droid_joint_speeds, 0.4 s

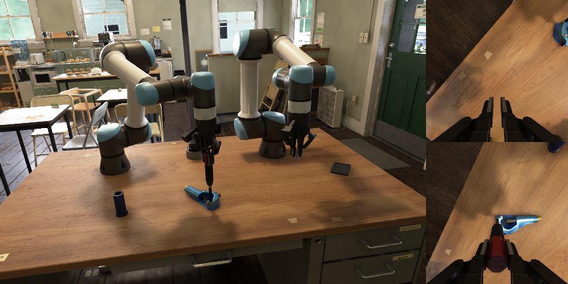R joints 31 19 85 105 90 91, 521 15 226, 1 1 -100, -87 -50 -1, 27. L joints -5 1 106 107 90 -52, 554 334 231, 1 0 -100, -72 -69 -1, 12. Camera 1472 -83 659, -92 12 -37, 14 99 -4

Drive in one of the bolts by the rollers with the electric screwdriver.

[0.00, 0.00, 0.00, 0.00, 0.00, 0.00, 1.00, 0.00, 0.00, 0.00, 0.00, 0.00, 0.00, 0.86]
